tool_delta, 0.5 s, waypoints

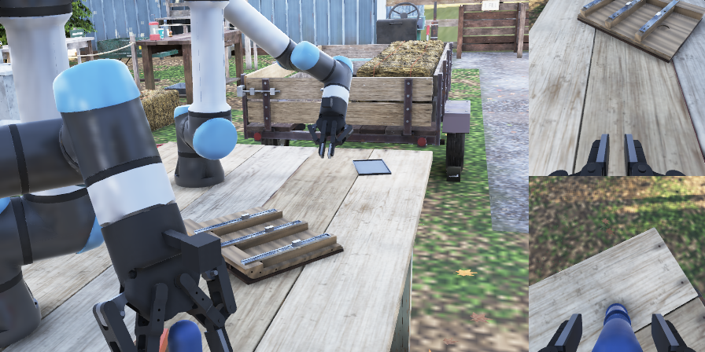R -86 330 476, 29 90 -31, -72 -1 -70, 63. L 152 412 1553, -22 70 -67, -95 0 32, 14. Camera 524, -1 30 96, 100 5 0

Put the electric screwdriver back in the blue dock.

R500500474500500500500 L500500500
